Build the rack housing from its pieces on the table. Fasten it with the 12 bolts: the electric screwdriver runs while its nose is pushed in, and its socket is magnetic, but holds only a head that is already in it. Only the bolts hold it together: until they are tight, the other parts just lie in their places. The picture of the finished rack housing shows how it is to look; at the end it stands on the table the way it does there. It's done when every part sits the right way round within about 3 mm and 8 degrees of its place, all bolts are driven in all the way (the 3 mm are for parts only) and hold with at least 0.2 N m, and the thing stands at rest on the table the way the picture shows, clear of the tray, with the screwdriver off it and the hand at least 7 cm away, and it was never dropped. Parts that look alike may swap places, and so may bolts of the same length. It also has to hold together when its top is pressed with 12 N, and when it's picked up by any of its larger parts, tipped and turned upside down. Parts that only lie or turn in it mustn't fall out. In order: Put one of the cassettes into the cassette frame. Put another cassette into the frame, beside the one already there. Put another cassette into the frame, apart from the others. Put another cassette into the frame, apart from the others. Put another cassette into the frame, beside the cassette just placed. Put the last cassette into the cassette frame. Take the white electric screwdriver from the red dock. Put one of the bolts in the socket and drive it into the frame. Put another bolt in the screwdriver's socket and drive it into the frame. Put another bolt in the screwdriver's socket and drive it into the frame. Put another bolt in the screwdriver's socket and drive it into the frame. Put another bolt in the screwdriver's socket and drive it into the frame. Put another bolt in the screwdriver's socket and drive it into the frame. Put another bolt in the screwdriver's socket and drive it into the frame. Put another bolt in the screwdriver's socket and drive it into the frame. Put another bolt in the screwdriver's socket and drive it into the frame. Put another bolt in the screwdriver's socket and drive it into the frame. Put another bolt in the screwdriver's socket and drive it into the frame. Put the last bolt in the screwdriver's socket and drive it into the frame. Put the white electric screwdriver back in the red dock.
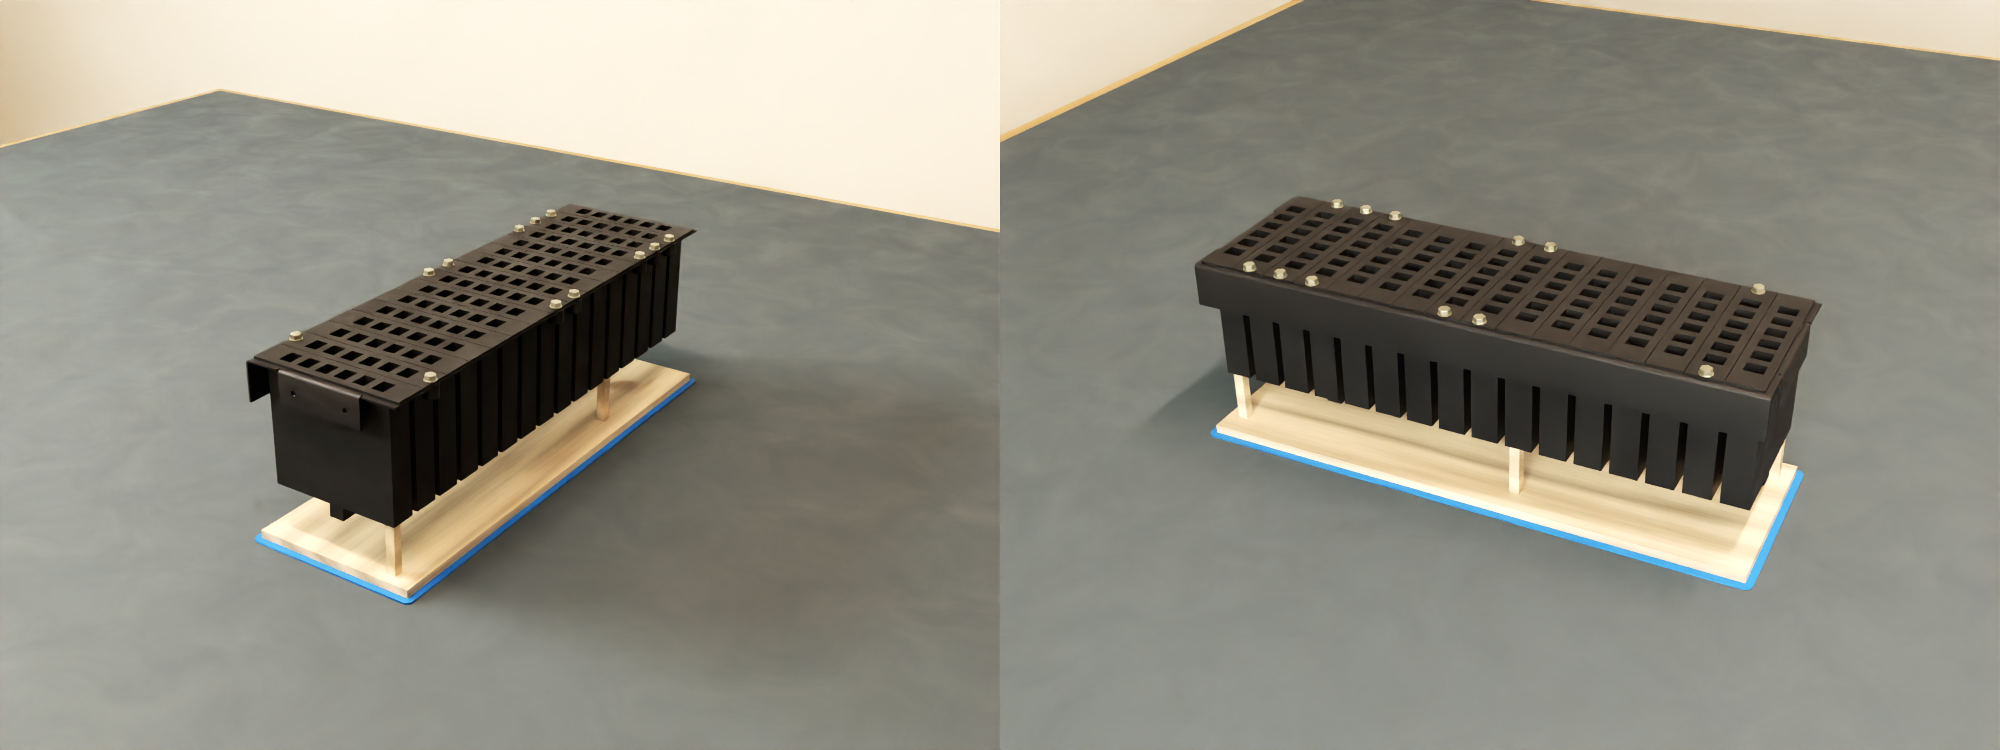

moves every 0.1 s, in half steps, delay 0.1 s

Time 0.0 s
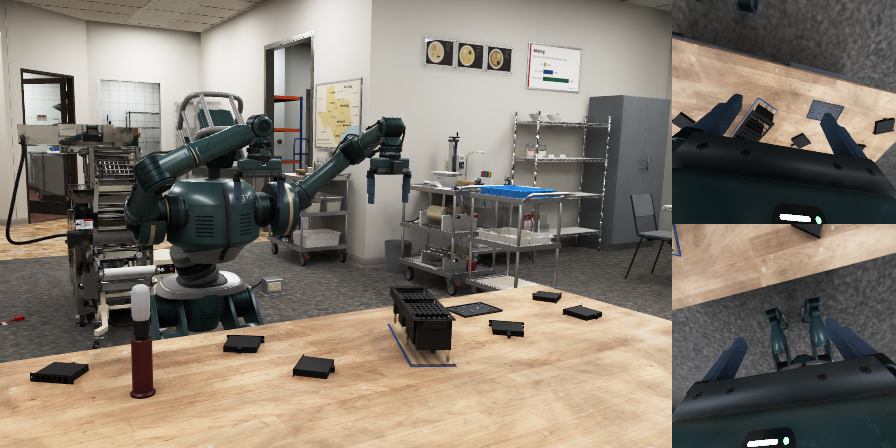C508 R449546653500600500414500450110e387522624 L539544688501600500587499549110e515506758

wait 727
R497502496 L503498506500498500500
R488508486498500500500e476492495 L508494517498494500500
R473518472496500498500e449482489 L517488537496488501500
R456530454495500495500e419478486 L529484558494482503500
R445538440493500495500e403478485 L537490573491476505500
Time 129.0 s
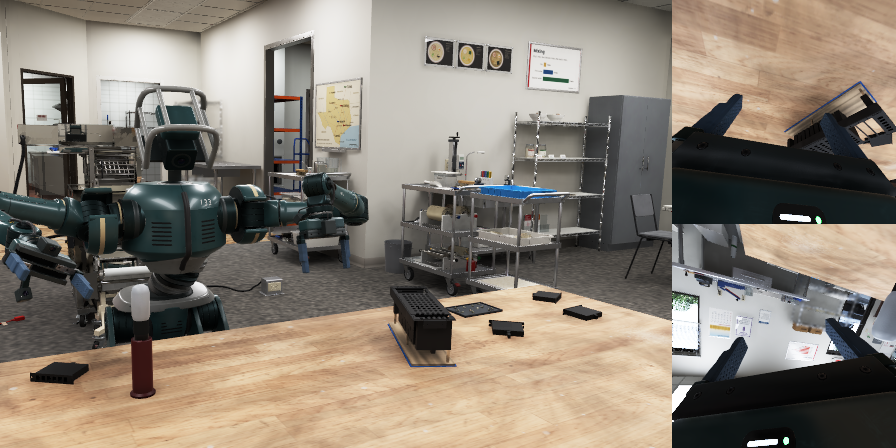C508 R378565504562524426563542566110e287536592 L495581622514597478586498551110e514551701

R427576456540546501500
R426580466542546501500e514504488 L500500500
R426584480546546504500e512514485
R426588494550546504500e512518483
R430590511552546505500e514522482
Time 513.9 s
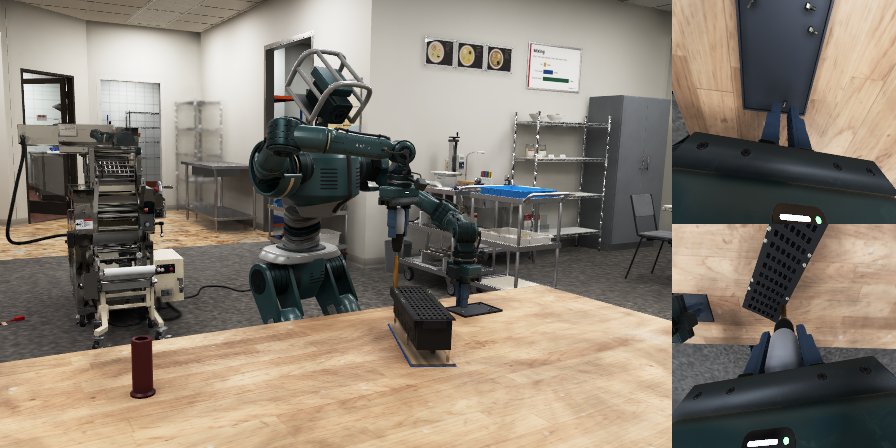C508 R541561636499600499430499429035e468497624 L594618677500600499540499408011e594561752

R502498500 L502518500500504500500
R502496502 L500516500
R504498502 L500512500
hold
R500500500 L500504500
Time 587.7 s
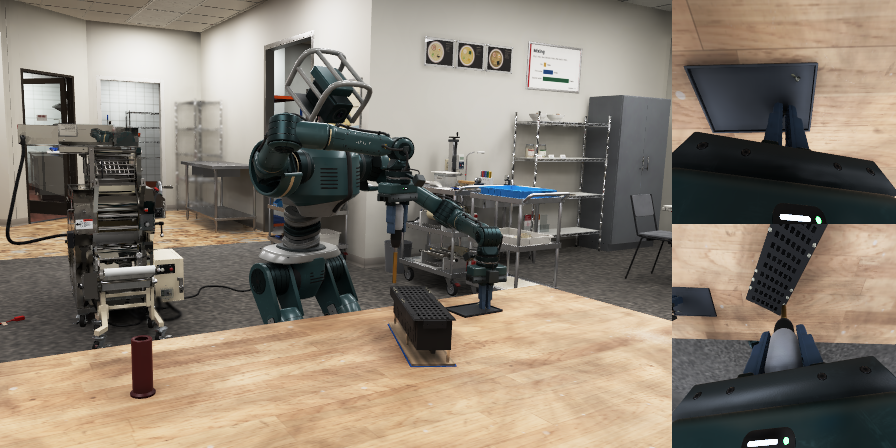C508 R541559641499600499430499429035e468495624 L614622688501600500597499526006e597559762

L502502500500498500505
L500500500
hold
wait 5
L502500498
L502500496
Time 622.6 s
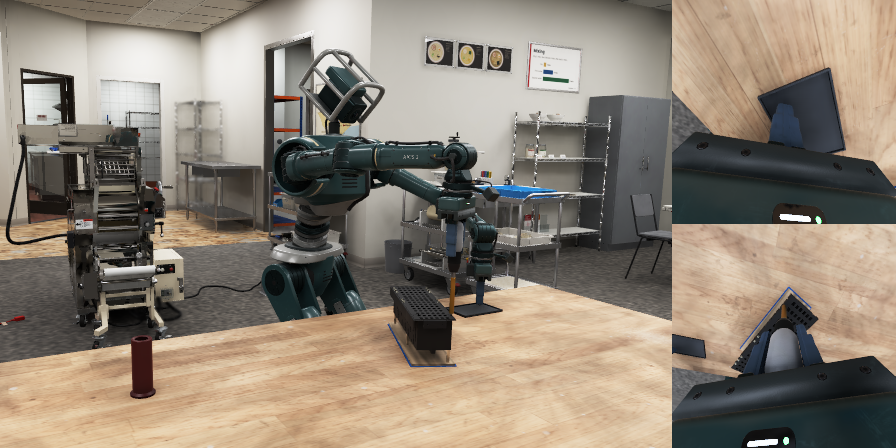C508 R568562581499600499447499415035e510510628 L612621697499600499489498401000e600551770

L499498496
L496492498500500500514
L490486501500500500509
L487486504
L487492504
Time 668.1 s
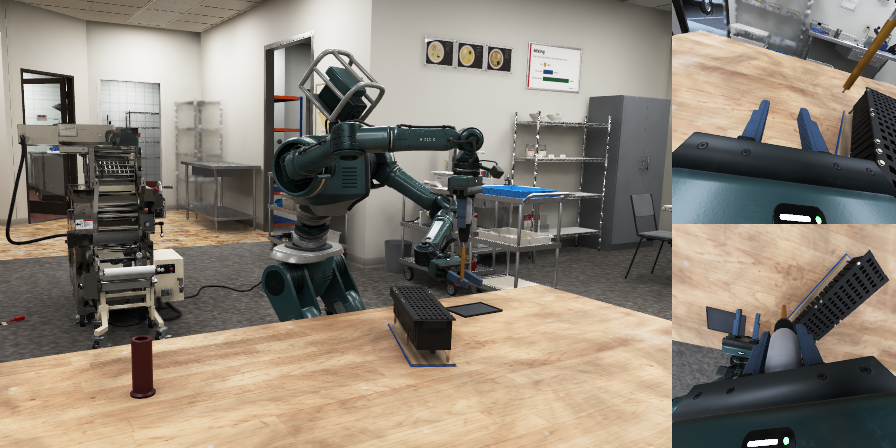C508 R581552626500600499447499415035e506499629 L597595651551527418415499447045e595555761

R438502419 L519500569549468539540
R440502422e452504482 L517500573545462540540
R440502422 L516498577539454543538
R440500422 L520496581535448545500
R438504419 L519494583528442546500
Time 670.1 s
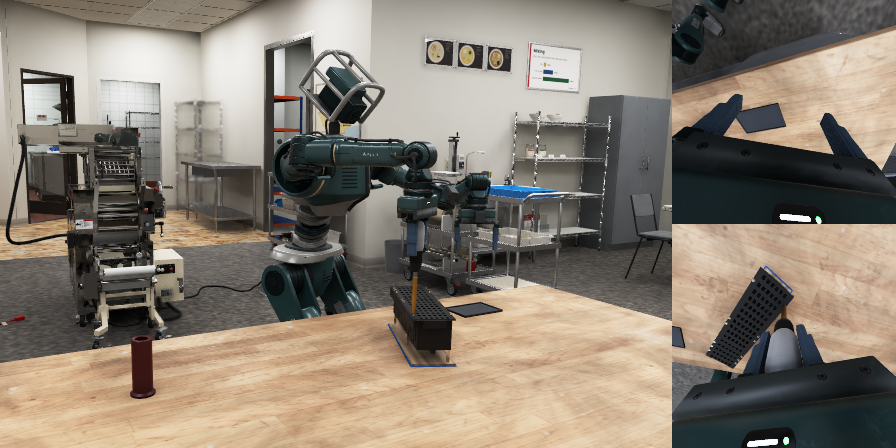C508 R546561580499600499447499415035e482507619 L616584730503599486599499511110e602550810

L523486559489410494500
L523488555491414493500
L517492542495434495500e489488535
L511494528496456498500
L506496513498478498500
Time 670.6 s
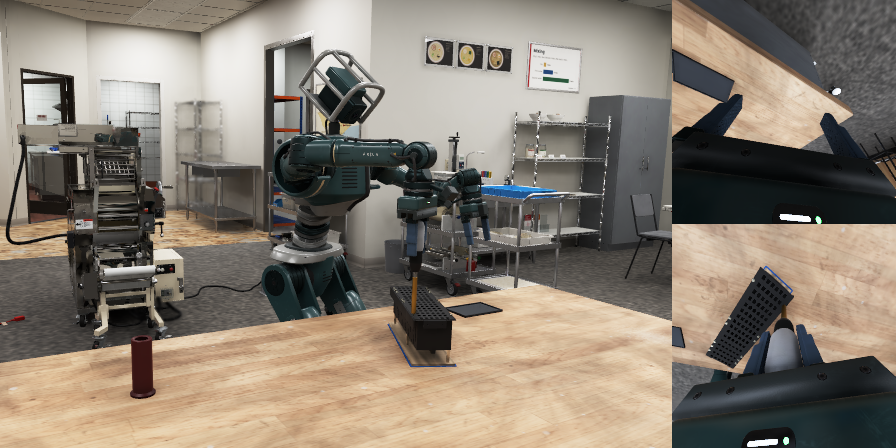C508 R546561580499600499447499415035e482507619 L622581745520597486562499578110e597548825

hold
L500500502500500500500
hold
hold
hold
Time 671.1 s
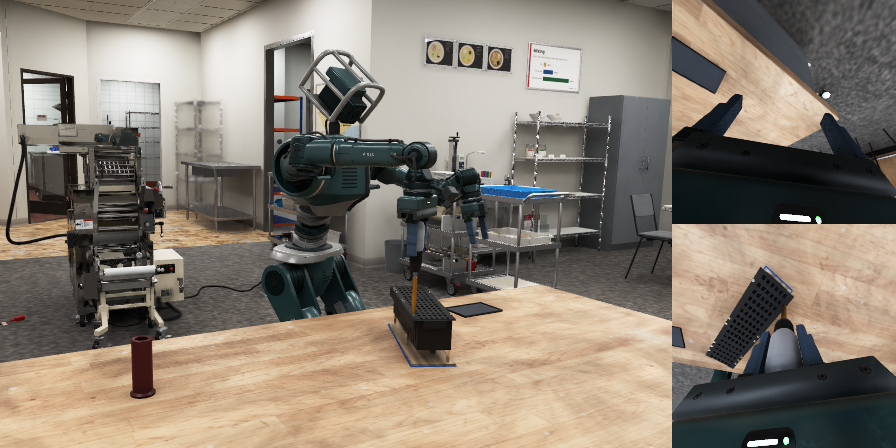C508 R546561580499600499447499415035e482507619 L622580747523597487554499584110e597547826

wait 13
R500500500
R500504500
R500506500
R500506500
R498510500
R498512500
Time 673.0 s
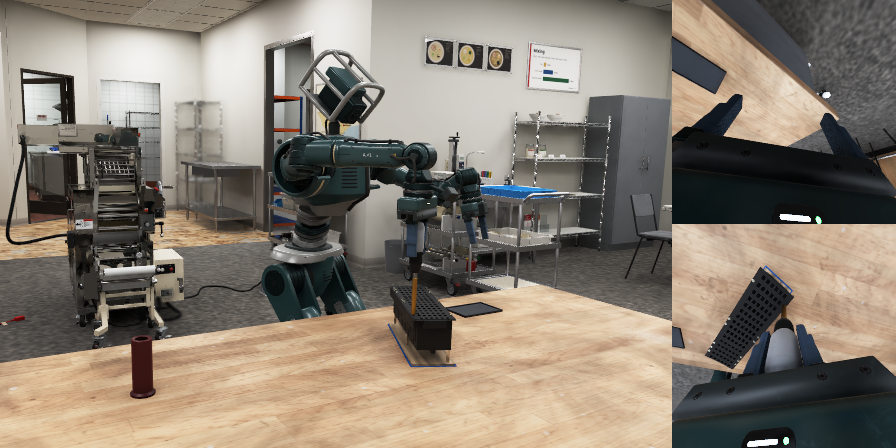C508 R546562580499600499447499415035e482507619 L622580747523596487554499584110e597547826

R498512500
hold
hold
R498512500
hold
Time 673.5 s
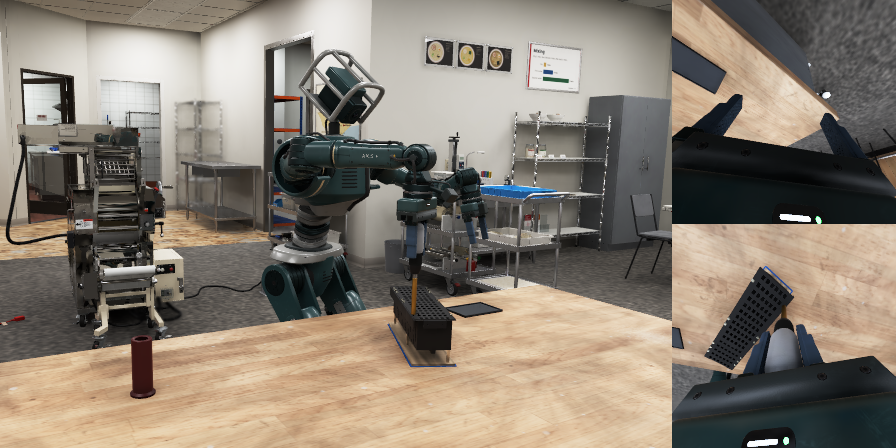C508 R546563580500600499447499415035e482508619 L622580747523596487554499584110e597547826

hold
hold
R498512498
hold
hold
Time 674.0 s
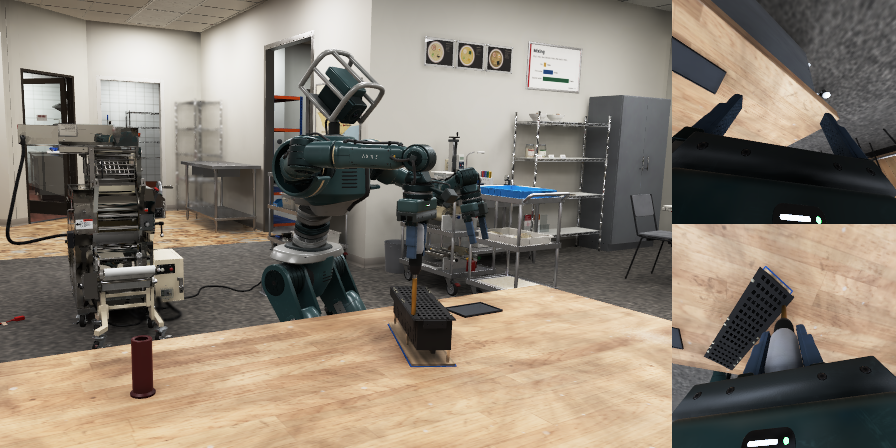C508 R546563580500600499447499415035e482508619 L622580747523596487554499584110e597547826

R498512500
hold
hold
hold
R498512500
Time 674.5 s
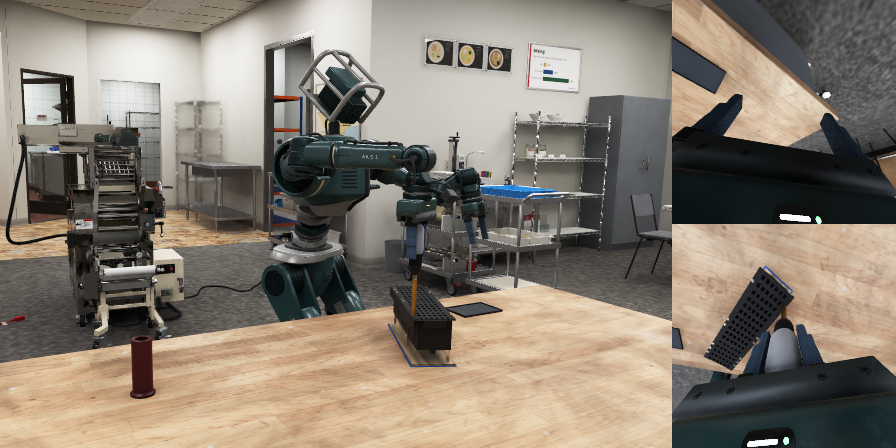C508 R546563580500600499447499415035e482508619 L622580747523596487554499584110e597547826

hold
R498512498
hold
R498512500
R498512500
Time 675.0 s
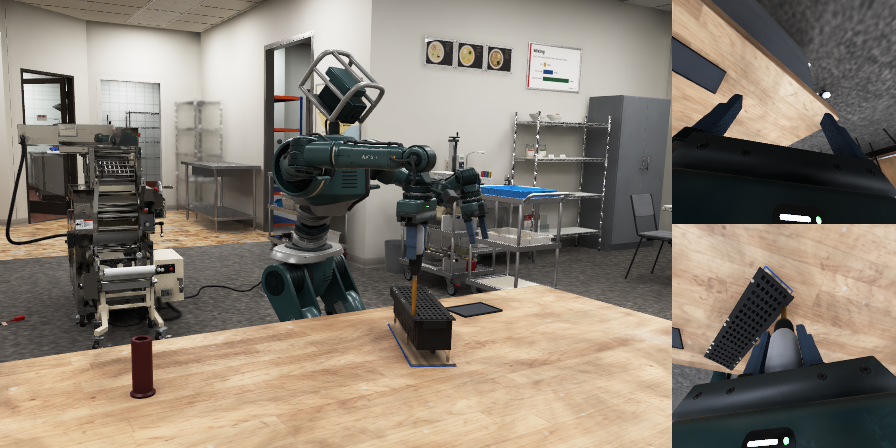C508 R546563580500600499447499415035e482508619 L622580747523596487554499584110e597547826

hold
hold
hold
hold
hold
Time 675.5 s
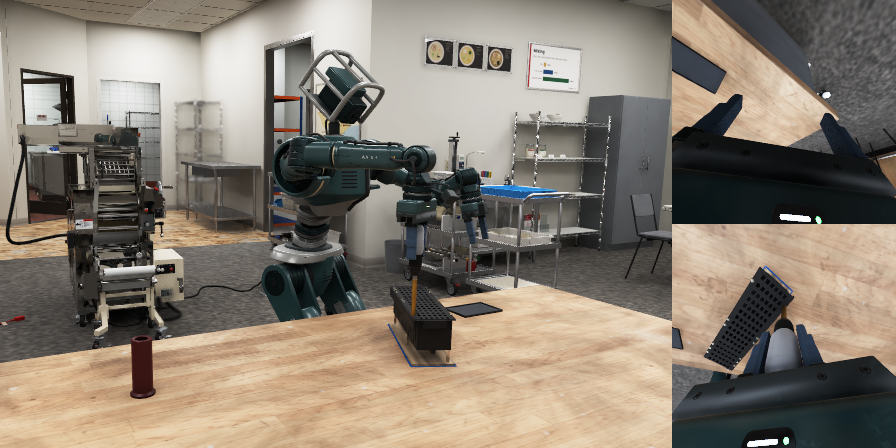C508 R546563580500600499447499415035e482508619 L622580747523596487554499584110e597547826

hold
hold
hold
hold
hold
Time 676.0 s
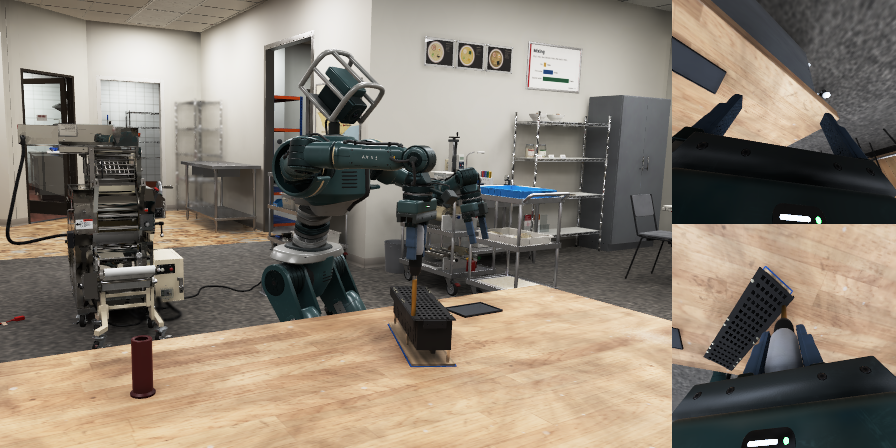C508 R546563580500600499447499415035e482508619 L622580747523596487554499584110e597547826

hold
hold
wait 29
R498508500
R500504500e502494500
R500494500
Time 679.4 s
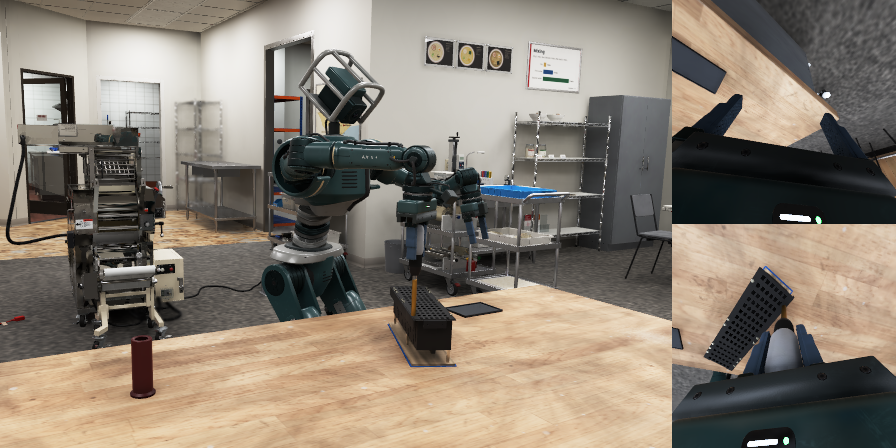C508 R546563580500600499447499415035e482508619 L622580747523596487554499584110e597547826

R500482500
R500466500
R500448500
R502452502
R502462500
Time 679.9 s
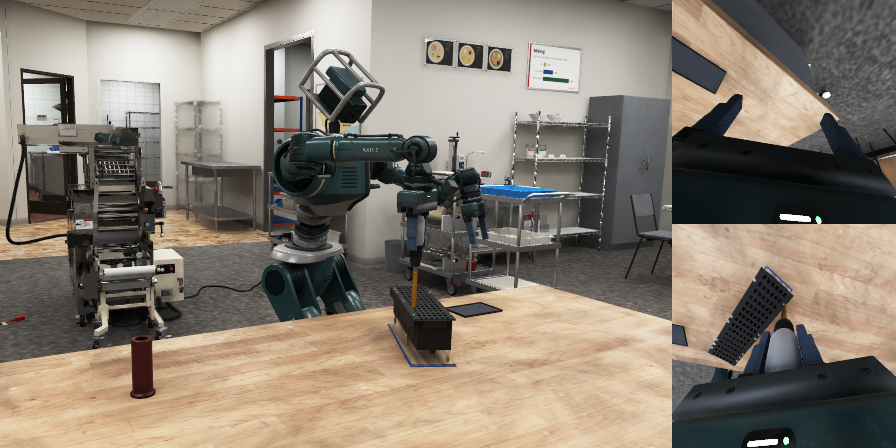C508 R546557580499600499447499415035e483505619 L622580747523597487554499584110e597547826

R500476500
hold
hold
hold
hold
hold
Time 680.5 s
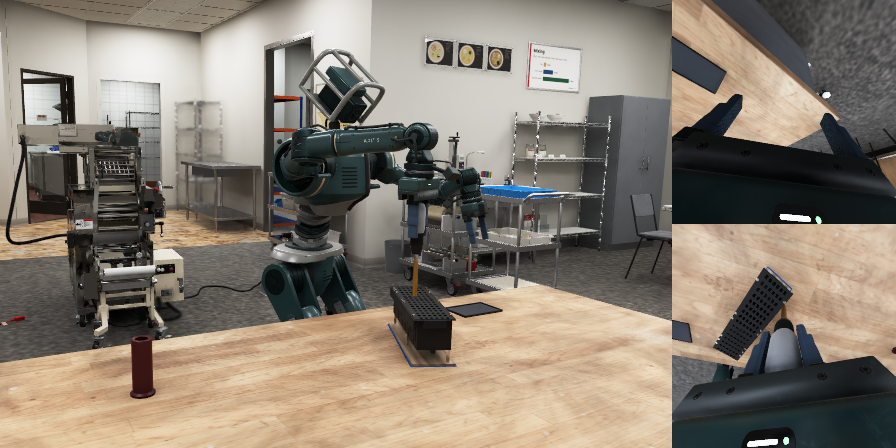C508 R546551580499600499447499415035e483503620 L622580747523597487554499584110e597547826

B499498498
B497493494
B495487489
B493481484
B490476480
B488472476
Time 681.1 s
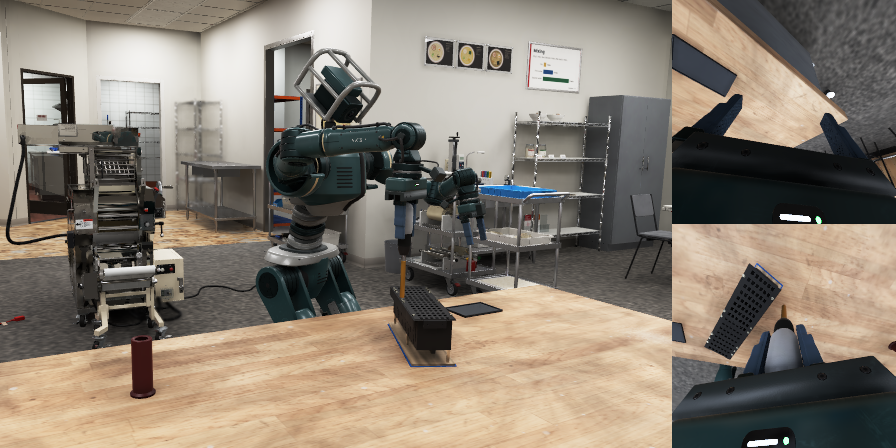C508 R537551575499600499445499417035e475503617 L618581740522597486557499582110e595547820

B487469473
B487467472
B486466471
B486466471
B486467472
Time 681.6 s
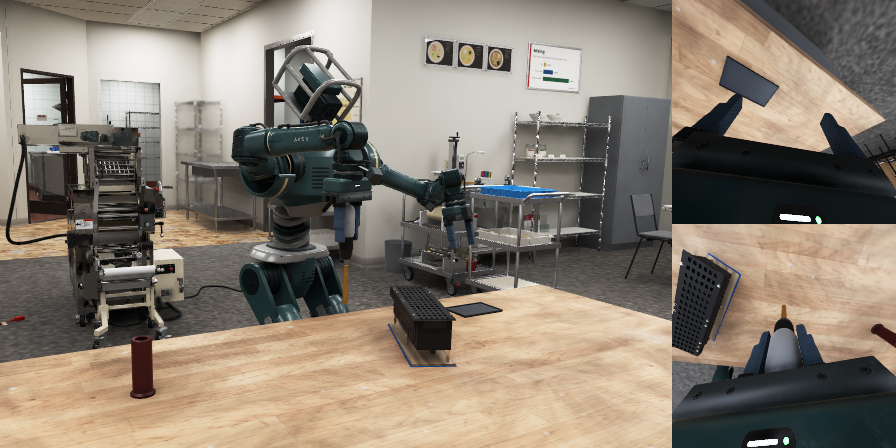C508 R503552561499600499436499423035e446503609 L601581716521597484565499576110e586547798

B488470475
B489474478
B491479482
B494484486
B496490491
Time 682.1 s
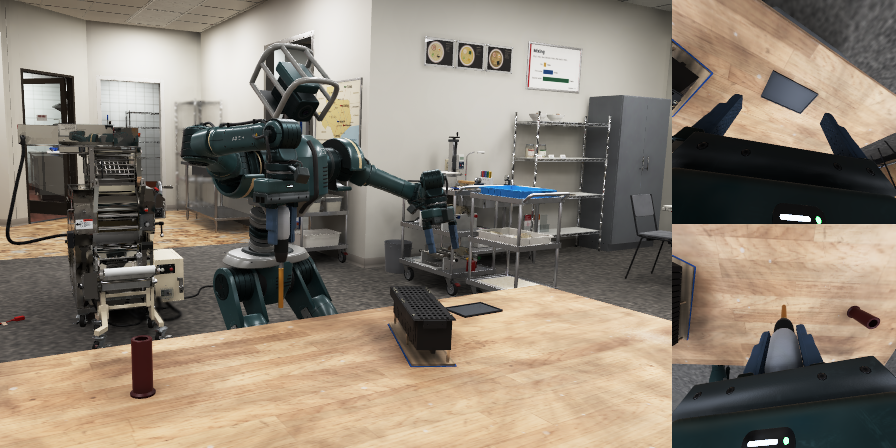C508 R471552551500600500430499429035e419503605 L583580697519597482572499570110e576547780

B498495496
B499497497
B499493494
B499486489
B498480484
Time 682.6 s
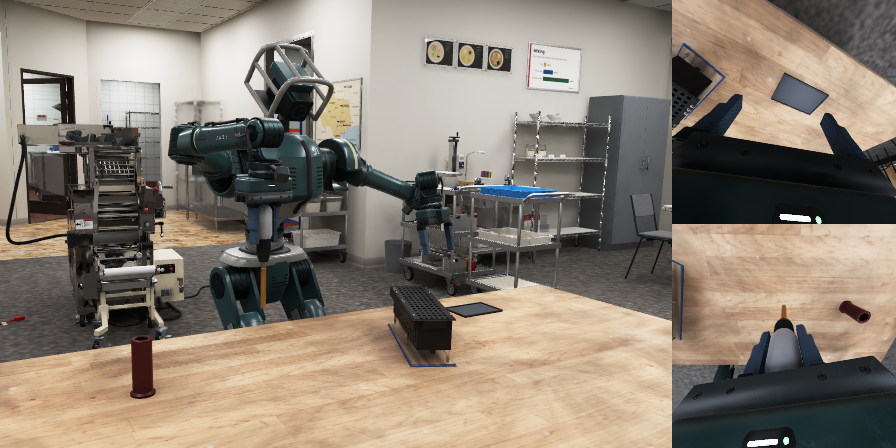C508 R464551549499600499428499431035e412503604 L579581692518597481573499568110e573547775

R496500498 B496475480
B495471477
B495468474
B495466472
B495465472
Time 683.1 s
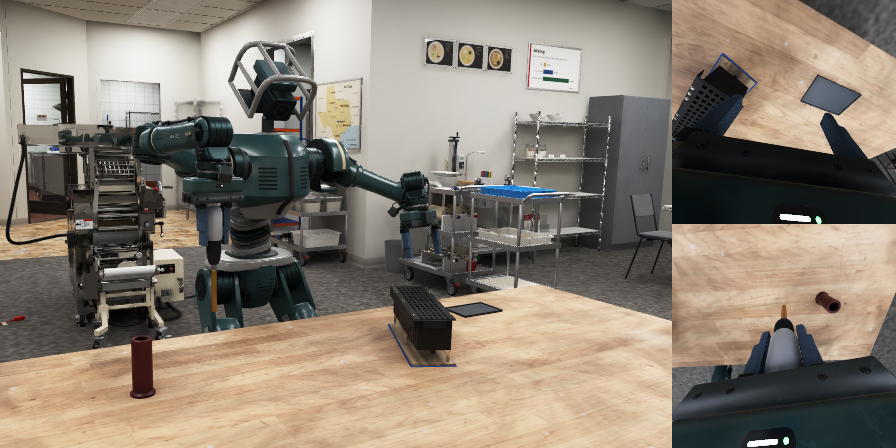C508 R437551541499600499423499437035e391503599 L563580674517597480578499562110e565547758

B495466472
B495467473
B495469474
B496473477
B497477481
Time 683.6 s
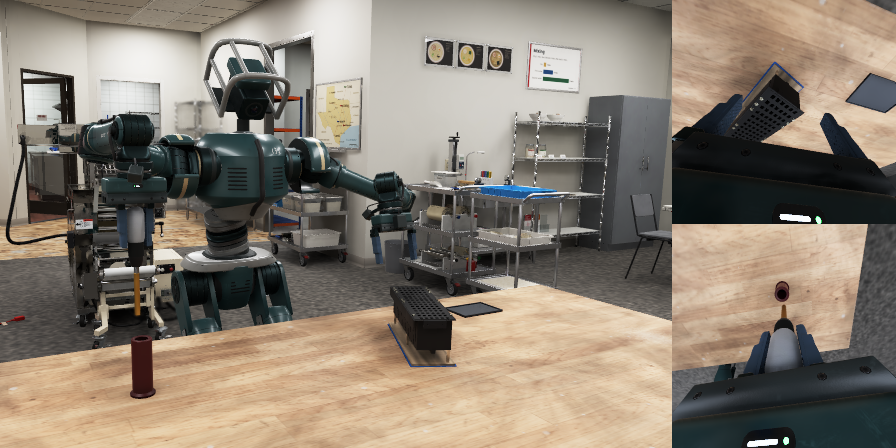C508 R402551533499600500416499445035e362503596 L541580652515597479585499553110e552547735

B498481485
B498487489
B499493494
hold
hold
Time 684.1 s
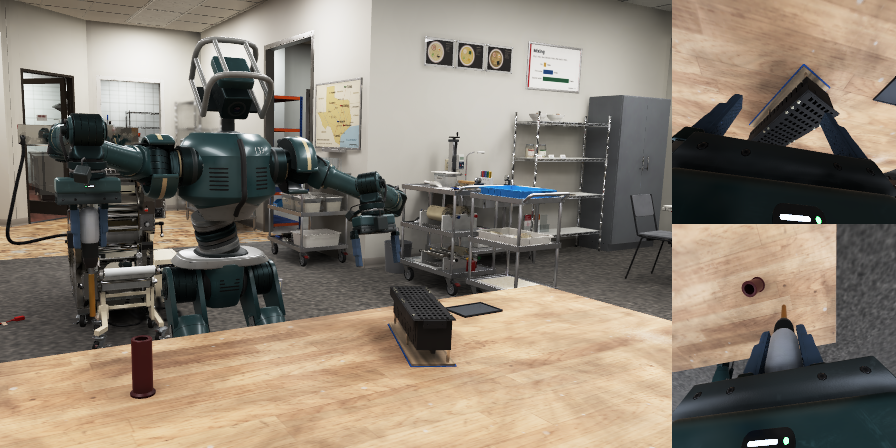C508 R384552531499600500414499450035e347503596 L530580642514597478587499549110e544547725

hold
hold
hold
hold
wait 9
R504498501
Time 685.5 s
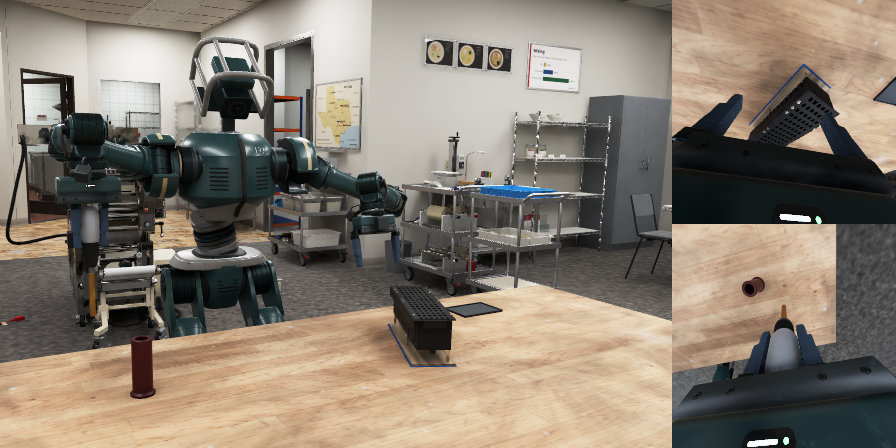C508 R384551531499600500414499450035e348503596 L530580643514597478587499549110e544547725

R516502500
R533506498
R555510495
R574514491
R582516492
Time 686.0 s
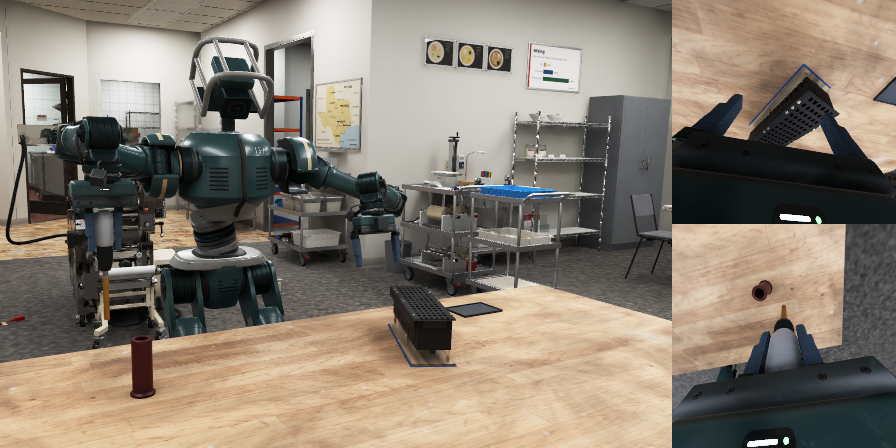C508 R393554530499600500414499450035e353504594 L530580643514597478587499549110e544547725

R575514494
R555510495
R533506498
hold
R502498500
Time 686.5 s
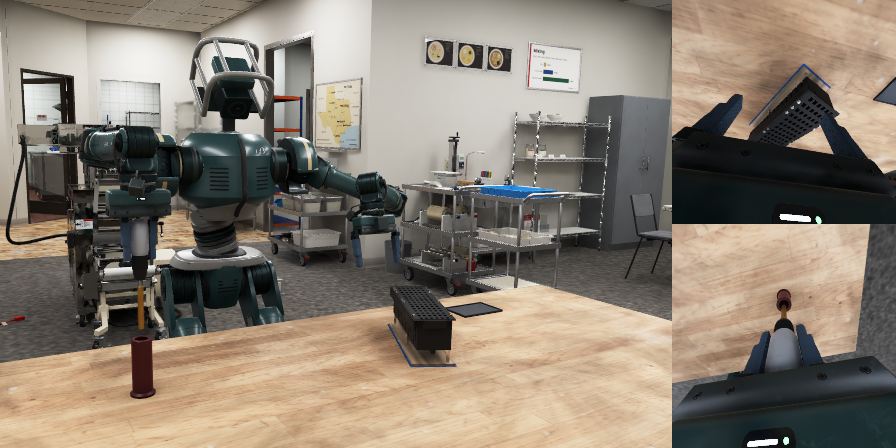C508 R409557529499600500414499450035e367506591 L530581642514597478587499549110e544547725

hold
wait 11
R500500500
R500504500
R498510502
R498524502
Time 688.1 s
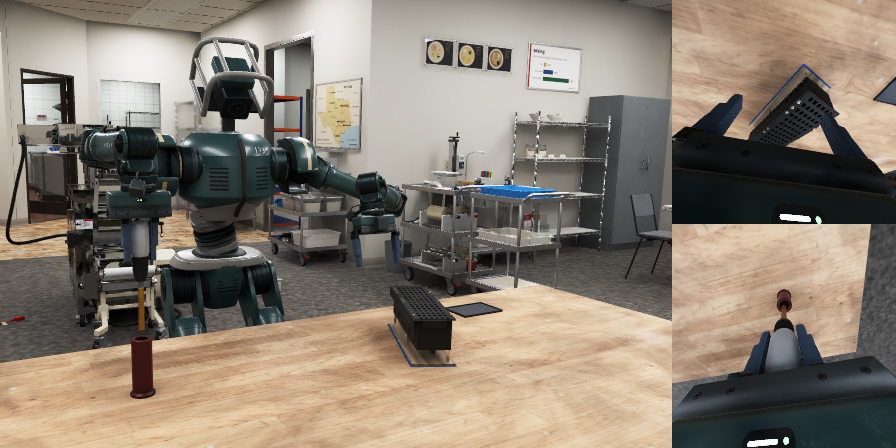C508 R408558529499600500414499450035e367506591 L530580643514597478587499549110e544547725

R498538502e492510499
R498548502
R500554502
R500558500
R500556500
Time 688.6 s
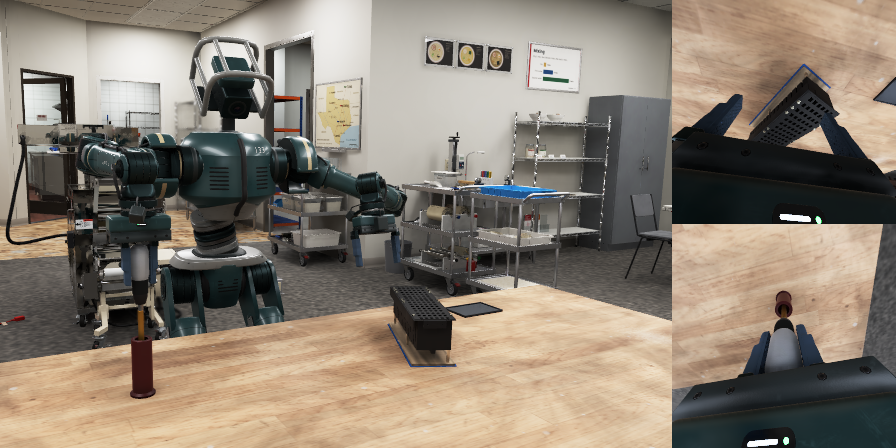C508 R408570529499600500414499450035e365510591 L530580643514597478587499549110e544546725

R500546500
R500536500
R500530500
R500526500
R500522500
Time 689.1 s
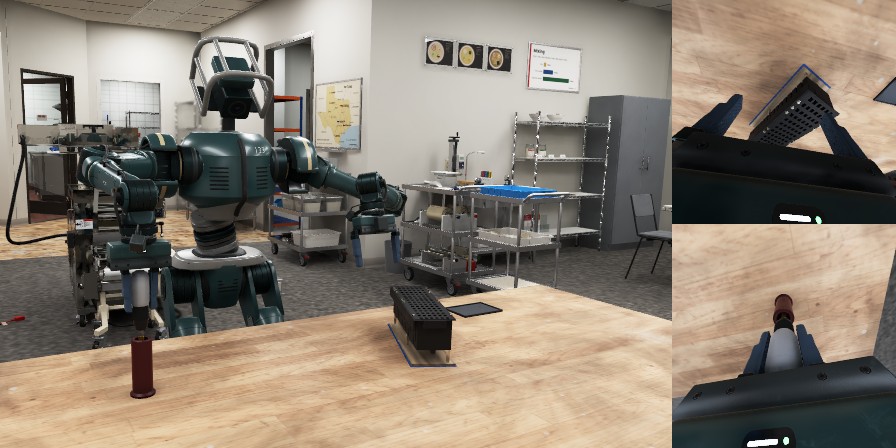C508 R408582529499600500414499450035e366516590 L530580643514597478587499549110e544546725

R502518500
R502514500
R500510500e504500501
R500508500 Le500502500
R500508502e502500500
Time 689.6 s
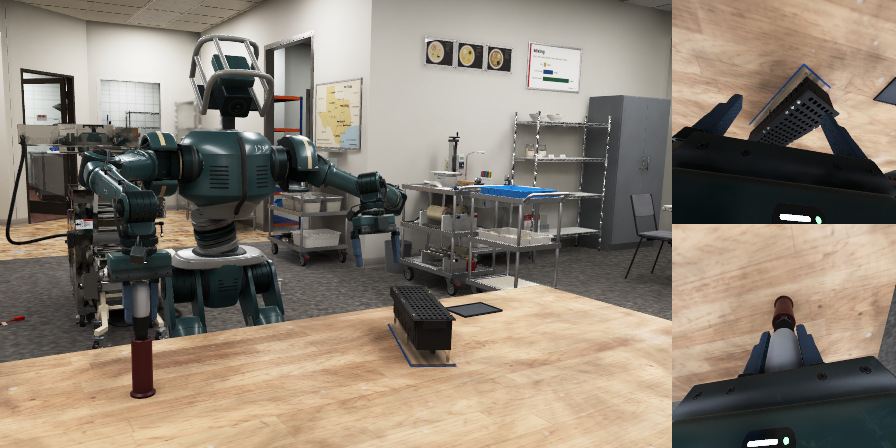C508 R408587529499600500414499450035e366519590 L530580642514596478587499549110e544546725

R500506502 Le500506498
R500500500e502496500
R500504502 Le502508498
R500502500e502496500
R500504500 Le502508498
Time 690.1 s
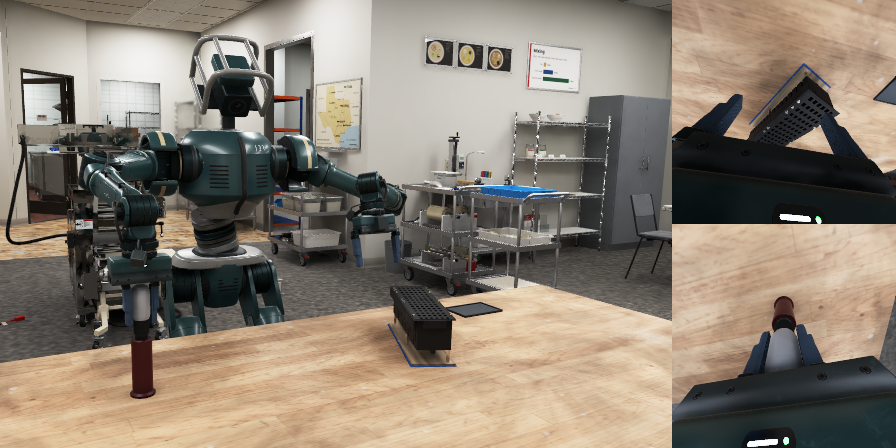C508 R408589529499600499414499450035e366520590 L530581643514597478587499549110e544546725

hold
hold
hold
hold
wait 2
R500504500500500500523
